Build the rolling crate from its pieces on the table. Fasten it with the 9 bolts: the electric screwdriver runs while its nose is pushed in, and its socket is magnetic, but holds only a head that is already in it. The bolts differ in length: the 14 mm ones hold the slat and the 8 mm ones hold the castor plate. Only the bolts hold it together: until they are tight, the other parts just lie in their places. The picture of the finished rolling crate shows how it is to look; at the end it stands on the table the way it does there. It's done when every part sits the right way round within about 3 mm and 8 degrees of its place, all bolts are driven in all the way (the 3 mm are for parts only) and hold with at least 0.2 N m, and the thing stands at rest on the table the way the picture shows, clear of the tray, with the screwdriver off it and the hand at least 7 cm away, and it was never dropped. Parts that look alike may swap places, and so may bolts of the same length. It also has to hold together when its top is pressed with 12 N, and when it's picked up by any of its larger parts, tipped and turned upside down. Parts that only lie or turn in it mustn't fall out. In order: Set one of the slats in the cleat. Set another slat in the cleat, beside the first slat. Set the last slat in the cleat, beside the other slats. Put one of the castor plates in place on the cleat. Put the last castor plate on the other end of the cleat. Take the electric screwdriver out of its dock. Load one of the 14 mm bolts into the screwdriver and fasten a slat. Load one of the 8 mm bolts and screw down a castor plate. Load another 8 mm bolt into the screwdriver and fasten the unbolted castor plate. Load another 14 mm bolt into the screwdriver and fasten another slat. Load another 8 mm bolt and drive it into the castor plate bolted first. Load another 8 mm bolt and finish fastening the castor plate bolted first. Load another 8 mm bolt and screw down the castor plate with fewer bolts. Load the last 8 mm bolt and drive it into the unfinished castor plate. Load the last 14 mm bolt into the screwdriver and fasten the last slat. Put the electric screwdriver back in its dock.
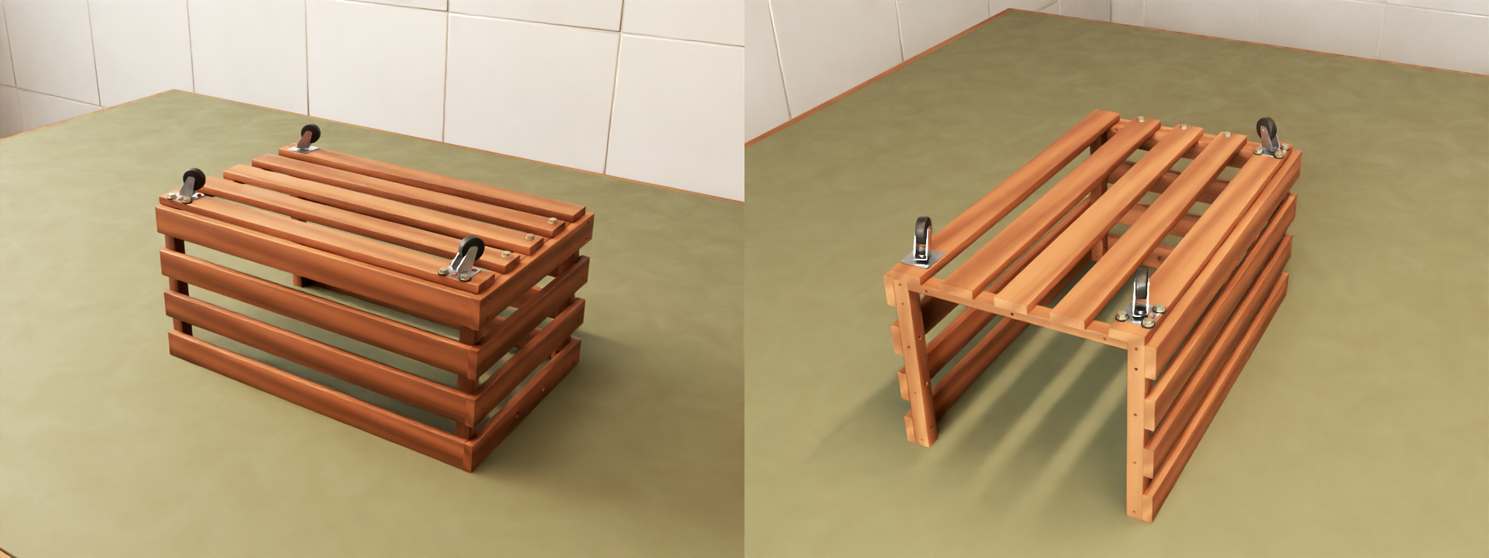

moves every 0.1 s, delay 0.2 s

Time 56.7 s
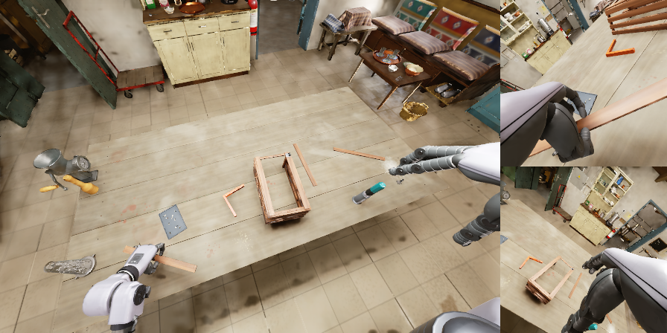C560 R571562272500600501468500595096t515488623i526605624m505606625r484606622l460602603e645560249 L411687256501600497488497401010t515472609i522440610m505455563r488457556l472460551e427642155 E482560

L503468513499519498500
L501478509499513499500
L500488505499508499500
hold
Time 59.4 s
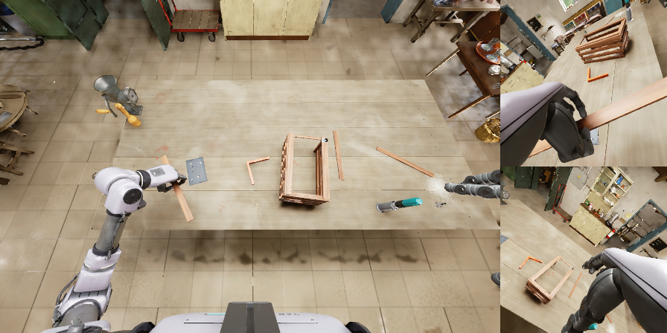C569 R580561248500600500501500600096t515488623i526605624m505606625r484606622l460602603e643559202 L428666292499600494423495437010t515472609i522440610m505455563r488457556l472460551e393636205 E500569

B511460485
B513453483
B515446480
B516441478
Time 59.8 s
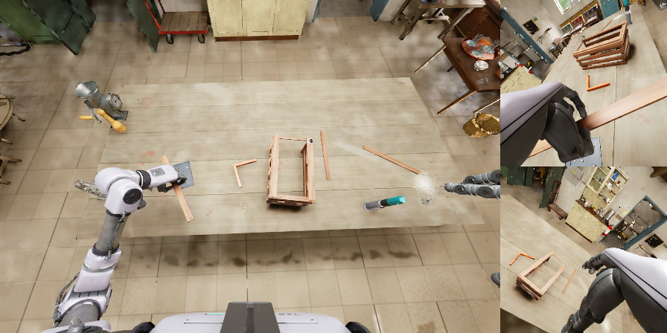C569 R582564253500600501501499600096t515488623i526605624m505606625r484606622l460602603e642561207 L430668298499600494423495437010t515472609i522440610m505455563r488457556l472460551e392638209 E500569

B516437477
B517435476
B518434475
B518433475
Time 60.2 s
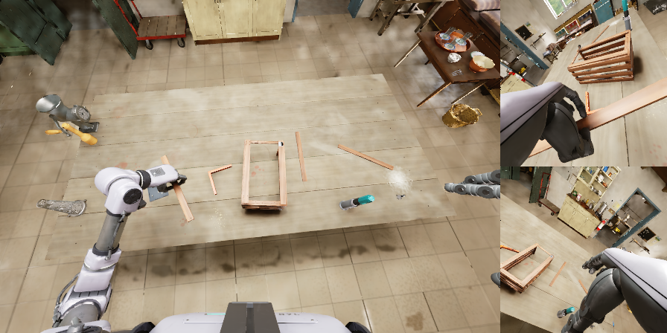C569 R586559250500600501501499600096t515488623i526605624m505606625r484606622l460602603e645556205 L433663295499600494423495437010t515472609i522440610m505455563r488457556l472460551e395634205 E500569

B518434476
B517437477
B515443479
B514449481
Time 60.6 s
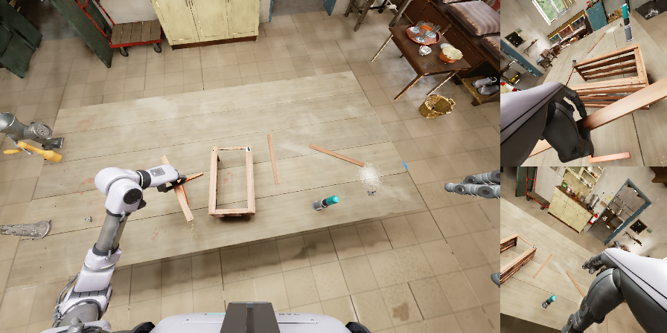C569 R580559251500600501501499600096t515488623i526605624m505606625r484606622l460602603e640556205 L428664294499600494423495436010t515472609i522440610m505455563r488457556l472460551e390634205 E500569

Li499513492 B512456483
B510462486
B508471489
B506480492
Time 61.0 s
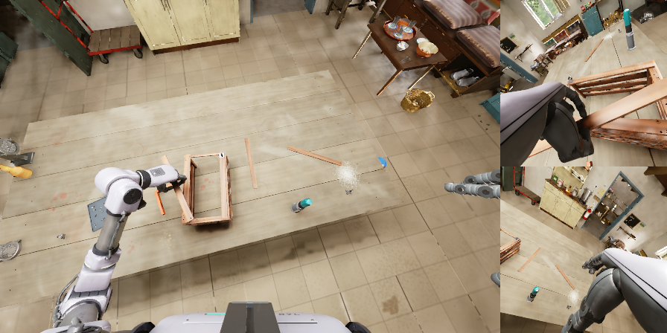C569 R581559250500600501501499600096t515488623i526605624m505606625r484606622l460602603e642557204 L428664294499600494423495436010t515472609i522440610m505455563r488457556l472460551e392635205 E500569

B503489496
hold
hold
hold
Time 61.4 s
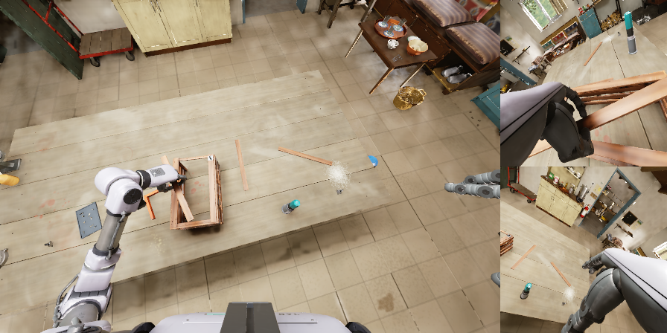C569 R582561248500600501500499600096t515488623i526605624m505606625r484606622l460602603e645558203 L429665290499600494424495436010t515472609i522440610m505455563r488457556l472460551e395636202 E500569

hold
hold
hold
hold
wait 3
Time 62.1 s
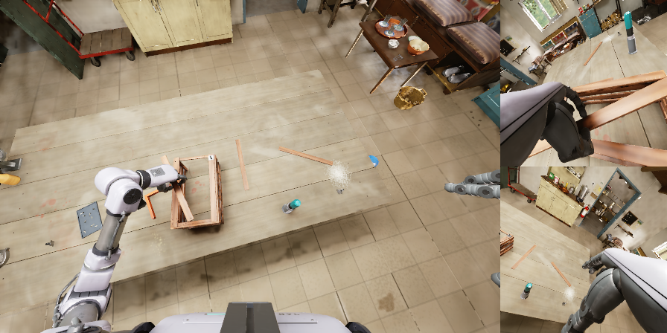C569 R582561248500600501500499600096t515488623i526605624m505606625r484606622l460602603e645558203 L429665290499600494424495436010t515472609i522440610m505455563r488457556l472460551e395636202 E500569

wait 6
Lt504486494
hold
hold
Lt503486494
hold
hold
hold
hold
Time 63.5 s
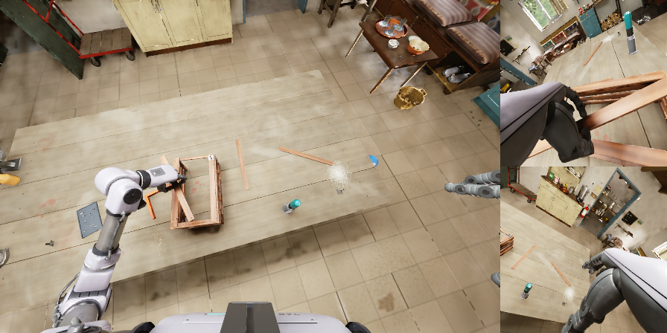C569 R581561248500600501500499600096t515488623i526605624m505606625r484606622l460602603e645558203 L429665290499600494424495436010t516473609i522440610m505455563r488457556l472460551e395636202 E500569

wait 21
L500500500500501500500
L501502500500504500500
L503505501501507500500
L505509502502513499500
L506512502502518499500
L506516502502519500500
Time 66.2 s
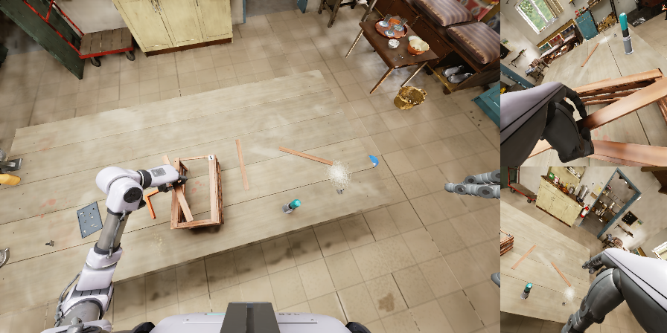C569 R581561248500600501500499600096t515488623i526605624m505606625r484606622l460602603e645558203 L429666290498600494420495440010t516473609i522440610m505455563r488457556l472460551e397637203 E500569

L507518502502518500500
L505518502501513500500
L503515501501508500500
L501512500
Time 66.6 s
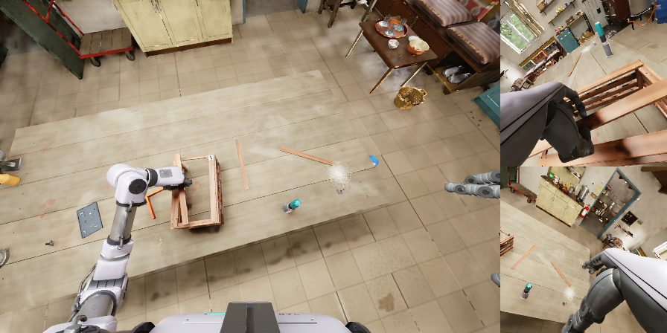C569 R581561248500600501500499600096t515488623i526605624m505606625r484606622l460602603e645558202 L432673291498600498407498463010t516473609i522440610m505455563r488457556l472460551e404641208 E500569

L500509499500501500500
L500506500
L500503500
hold
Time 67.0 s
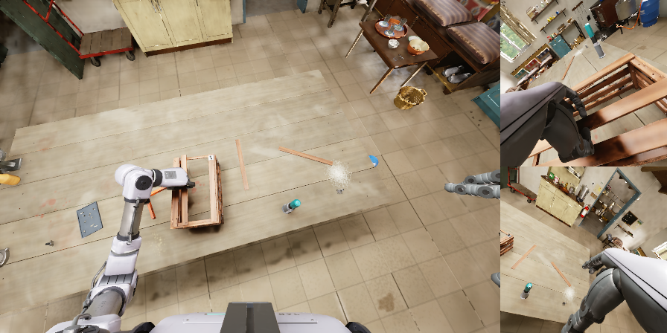C569 R581561248500600501500499600096t515488623i526605624m505606625r484606622l460602603e645558203 L433679291498600499405498470010t516473609i522440610m505455563r488457556l472460551e408644209 E500569

hold
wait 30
L500501500499501500500
L499502500
L499503500498501499500
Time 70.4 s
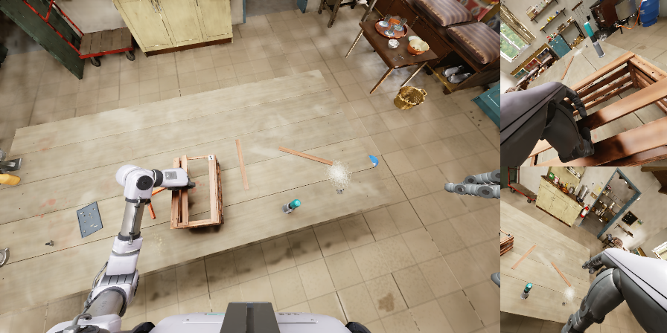C569 R581561248500600501500499600096t515488623i526605624m505606625r484606622l460602603e645558203 L433679291498600499405498470010t516473609i522440610m505455563r488457556l472460551e408644209 E500569

L499503500498501499500
hold
L500500500500501500500
L500500499
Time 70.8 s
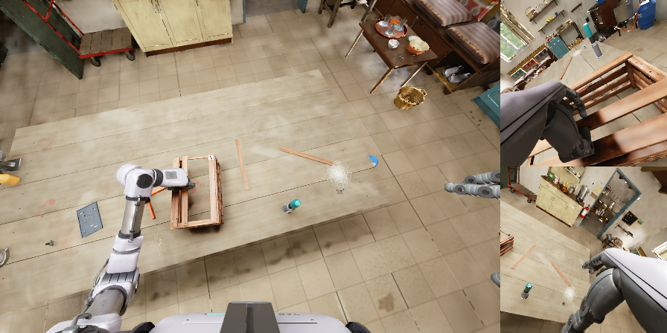C569 R581561248500600501500499600096t515488623i526605624m505606625r484606622l460602603e645558203 L432680291499600496404498472010t516473609i522440610m505455563r488457556l472460551e409644210 E500569

hold
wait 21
L500501501
hold
L500501500
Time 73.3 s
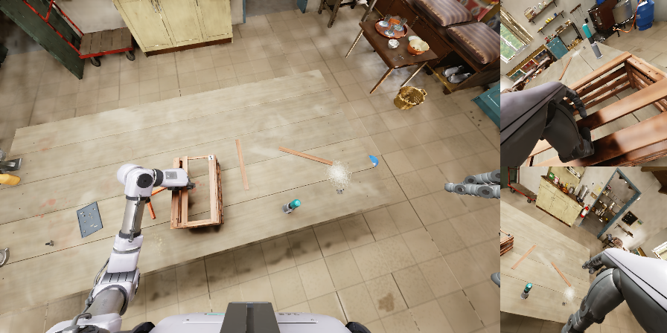C569 R581561248500600501500499600096t515488623i526605624m505606625r484606622l460602603e645558203 L432681291499600496404498473010t516473609i522440610m505455563r488457556l472460551e409644210 E500569

hold
L500501500
hold
hold
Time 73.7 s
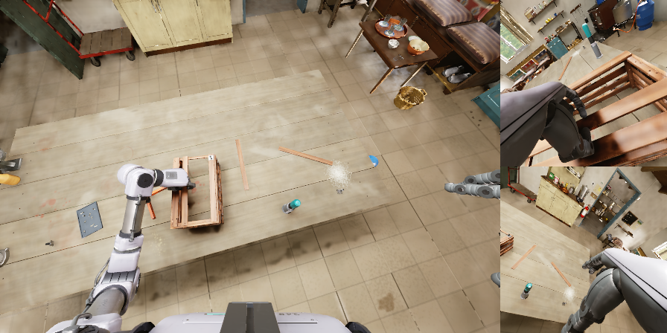C569 R581561248500600501500499600096t515488623i526605624m505606625r484606622l460602603e645558203 L432681291499600496404498473010t516473609i522440610m505455563r488457556l472460551e409644210 E500569

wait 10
Lt502486494
hold
hold
hold
hold
hold
hold
hold
hold
Lt501491497i499508496
Lt500499499i500501499
Lt500501500i500499500
hold
Lt500502500i500498500
Lt500503500i500495500m500501503r500501503l500501502
Li501494500m500501507r500501505l501502505
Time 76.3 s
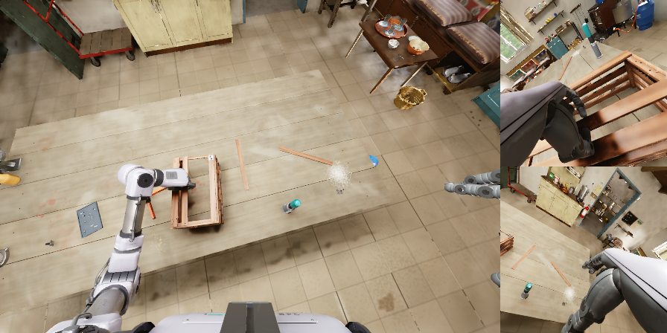C569 R581561248500600501500499600096t515488623i526605624m505606625r484606622l460602603e645558203 L432681291499600496404498473011t516473609i522440610m505455563r488457556l472460551e409644210 E500569

Lt500500499m500502507r500501505l501503506
Lm500500506r500501505l500502505
Lt500498500m500500505r500501505l500501504
Li500500499r500501504
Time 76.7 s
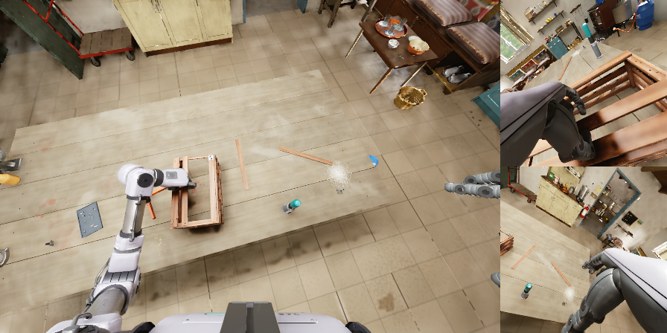C569 R581561248500600501500499600096t515488623i526605624m505606625r484606622l460602603e645558203 L432681291499600496404498473015t515476609i523434610m505457569r488459561l473462555e409644210 E500569

Lt500499500
L499499500
L499497500
L500494500
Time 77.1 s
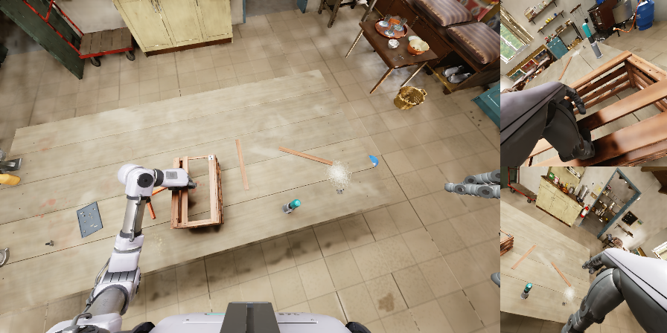C569 R581561248500600501500499600096t515488623i526605624m505606625r484606622l460602603e645558203 L432681291499600496404498473014t516474609i523434609m505457574r489460566l473463559e409644210 E500569

L501492500
L500490500
L500488500
L500489499
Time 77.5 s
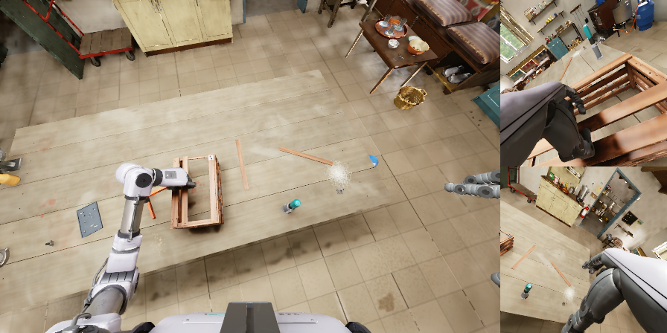C569 R581561248500600501500499600096t515488623i526605624m505606625r484606622l460602603e645558203 L432679291499600496404498473014t516474608i523434609m505457574r489460566l473463559e408643210 E500569

L501491499
L501493500
hold
L499499500
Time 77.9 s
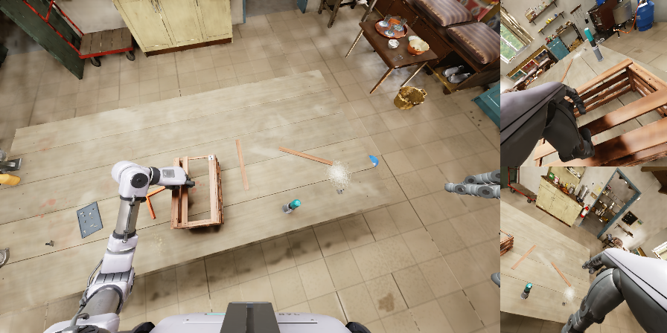C569 R581561248500600501500499600096t515488623i526605624m505606625r484606622l460602603e645558203 L432674291499600496404498473014t516474608i523434609m505457574r489460566l473463559e406642211 E500569

hold
hold
hold
hold
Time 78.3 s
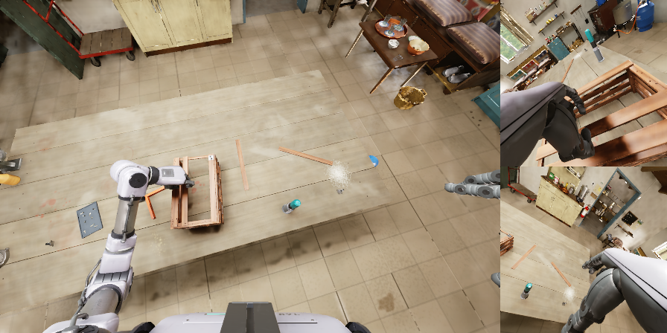C569 R581561248500600501500499600096t515488623i526605624m505606625r484606622l460602603e645558203 L432673291499600496404498473014t516474608i523434609m505457574r489460566l473463559e405642211 E500569

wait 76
L500499500
L500496500
L500493500t500503500i500496500
L500490500t500507500i501493500
L500489500
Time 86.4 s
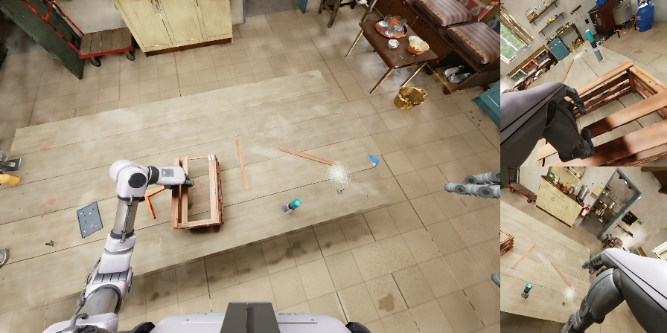C569 R581561248500600501500499600096t515488623i526605624m505606625r484606622l460602603e645558203 L432672291499600496404498473014t516474608i523434609m505457574r489460566l473463559e405642211 E500569

L499490500
L499493500
hold
L501499500
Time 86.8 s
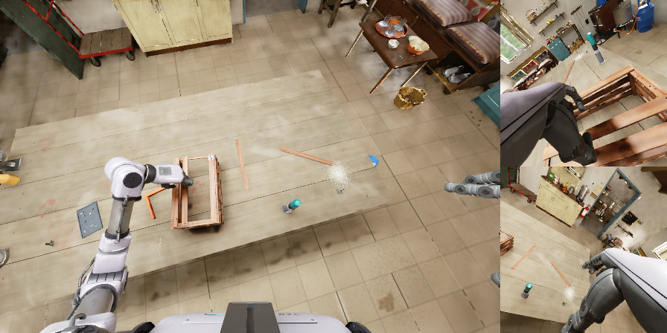C569 R581561248500600501500499600096t515488623i526605624m505606625r484606622l460602603e645558203 L432668291499600496404498473024t516480608i523427609m505457574r489460566l473463559e402640212 E500569

hold
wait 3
B501497500
B503489500
B506478500
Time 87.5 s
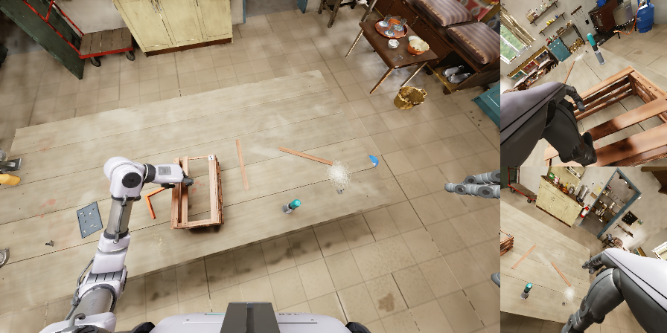C569 R581561248500600501500499600096t515488623i526605624m505606625r484606622l460602603e645558203 L432668291499600496404498473024t516481608i523427609m505457574r489460566l473463559e401640212 E500569

B509466500
B512457499
B514448499
B515443500
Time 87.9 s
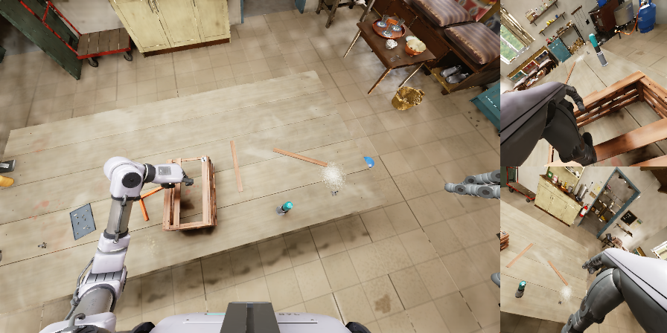C569 R581559250500600501500499600096t515488623i526605624m505606625r484606622l460602603e642557204 L432666294499600496404498473024t516481608i523427609m505457574r489460566l473463559e399638214 E500569

B516438500
L500500500 B517435500
B517437499
B517438499
